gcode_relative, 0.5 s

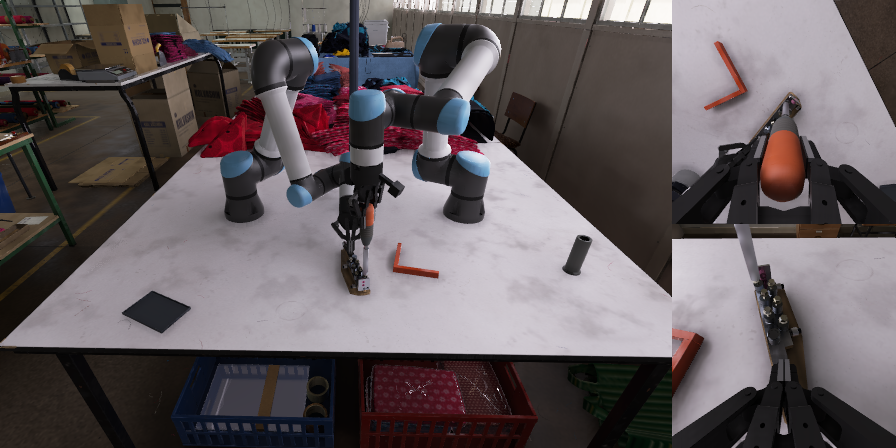R 348 -10 51, 69 0 -73, -1 -100 0, 0. L 485 27 234, -2 3 -100, 80 -60 -3, 36. Camera 1267 -17 686, -85 -3 -52, -3 100 -1

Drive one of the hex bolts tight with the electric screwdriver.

T2 G91 G1 X-1.5 Y1.5 Z6.5 A0.0 B-0.2 C-12.6 S25.9
